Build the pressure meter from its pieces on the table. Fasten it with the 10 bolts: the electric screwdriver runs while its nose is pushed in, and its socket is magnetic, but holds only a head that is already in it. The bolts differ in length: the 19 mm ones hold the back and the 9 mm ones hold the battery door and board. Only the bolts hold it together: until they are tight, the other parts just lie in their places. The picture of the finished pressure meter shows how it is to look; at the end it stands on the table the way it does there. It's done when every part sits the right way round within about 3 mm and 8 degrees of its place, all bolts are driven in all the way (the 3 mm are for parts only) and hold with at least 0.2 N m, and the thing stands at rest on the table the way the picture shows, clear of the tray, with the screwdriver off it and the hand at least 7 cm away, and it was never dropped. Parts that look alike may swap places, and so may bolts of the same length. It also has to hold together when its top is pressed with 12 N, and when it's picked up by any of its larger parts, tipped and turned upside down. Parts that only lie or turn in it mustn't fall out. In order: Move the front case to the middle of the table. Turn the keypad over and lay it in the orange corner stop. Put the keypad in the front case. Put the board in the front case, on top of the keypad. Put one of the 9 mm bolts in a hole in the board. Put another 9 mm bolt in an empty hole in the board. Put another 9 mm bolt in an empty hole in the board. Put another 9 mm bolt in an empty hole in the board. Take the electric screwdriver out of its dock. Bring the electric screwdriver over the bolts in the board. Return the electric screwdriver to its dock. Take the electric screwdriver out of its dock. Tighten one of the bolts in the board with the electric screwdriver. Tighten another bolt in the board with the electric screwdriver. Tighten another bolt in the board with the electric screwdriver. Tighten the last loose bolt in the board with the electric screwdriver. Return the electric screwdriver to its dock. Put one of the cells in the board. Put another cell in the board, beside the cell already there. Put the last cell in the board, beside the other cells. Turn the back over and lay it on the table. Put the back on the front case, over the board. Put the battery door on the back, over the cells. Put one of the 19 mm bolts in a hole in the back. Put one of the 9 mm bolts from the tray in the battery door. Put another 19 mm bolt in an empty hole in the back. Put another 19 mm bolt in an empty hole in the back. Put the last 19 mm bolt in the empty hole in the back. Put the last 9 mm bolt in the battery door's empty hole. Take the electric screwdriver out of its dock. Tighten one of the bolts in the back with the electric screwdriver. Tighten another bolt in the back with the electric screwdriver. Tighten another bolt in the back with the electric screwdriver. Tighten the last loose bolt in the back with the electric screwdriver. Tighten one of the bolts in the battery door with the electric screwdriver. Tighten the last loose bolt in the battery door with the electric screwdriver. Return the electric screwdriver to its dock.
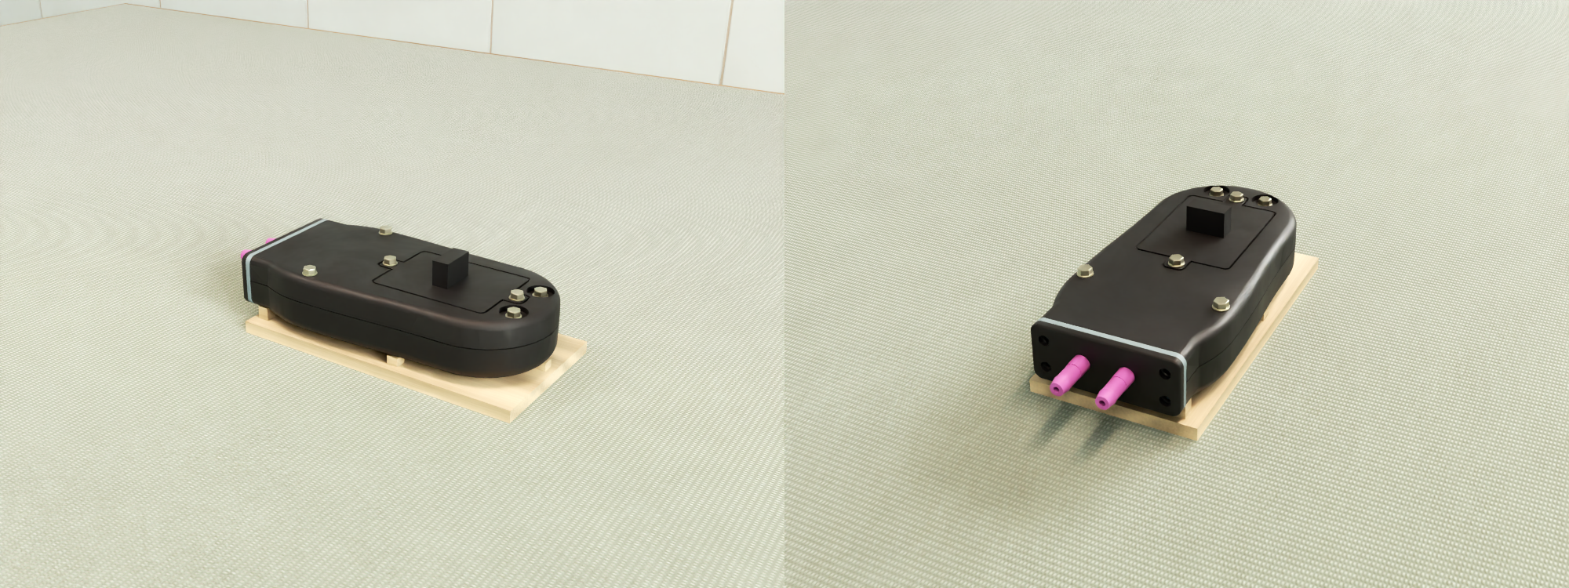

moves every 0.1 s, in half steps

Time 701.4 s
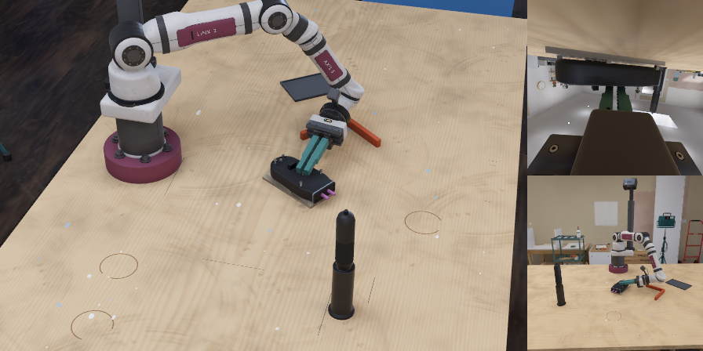C538 R518782617456522413589499455006

hold
hold
R501500502
R503498503
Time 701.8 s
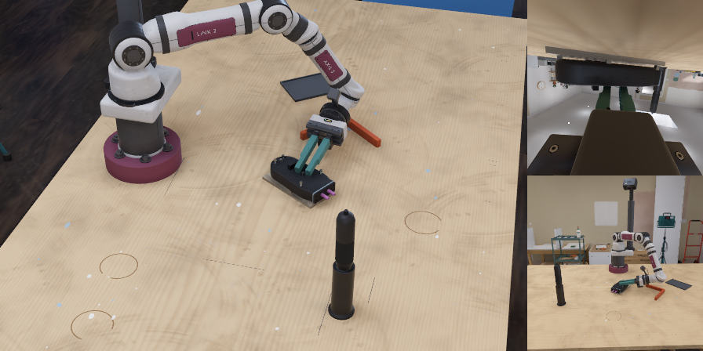C538 R518782617456522413589499455013

R504492507
R505482509
R505480509
hold
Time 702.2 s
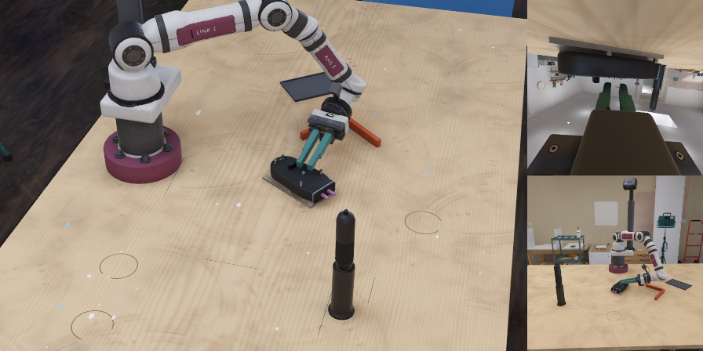C538 R519779619457522413589499455013

hold
R500500500
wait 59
R500500500500500500535
R503486495500504494500
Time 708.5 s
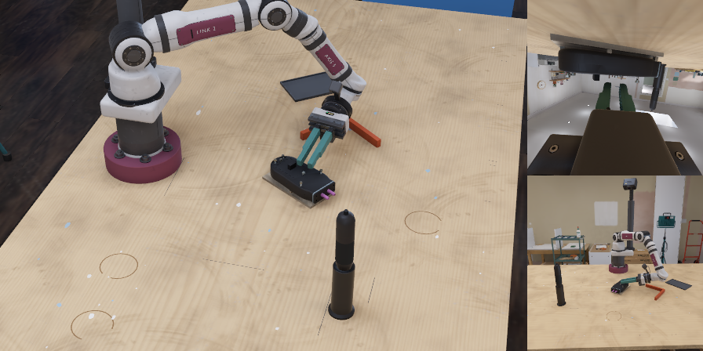C538 R519778619456522413589499455013

R505468488500510487500
R504454465499520475500
R499448437498528465500
R499448423495534458500
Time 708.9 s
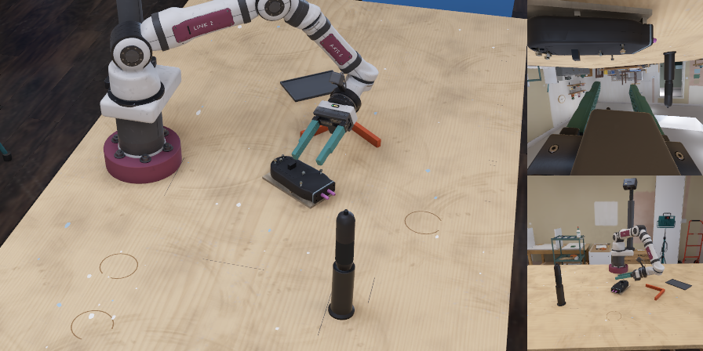C538 R519769609448532420579482441048

R501452422495538456500
R504456425496540453500
R508458431496538453500
R507462435494538454500
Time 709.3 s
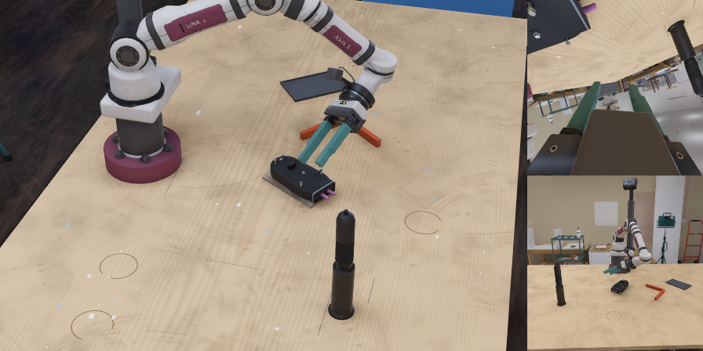C538 R520760594441549436549458424048

R508466437493538452500
R509468441495538451500
R509468443496538453500
R509470443496538453500
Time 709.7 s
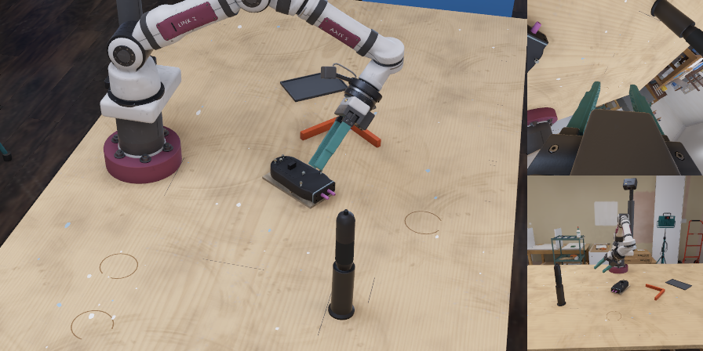C538 R522753582445567450508445417048

R511470440496538453500
R511470440495538451500
R509470441493538452500
R511470440496538453500
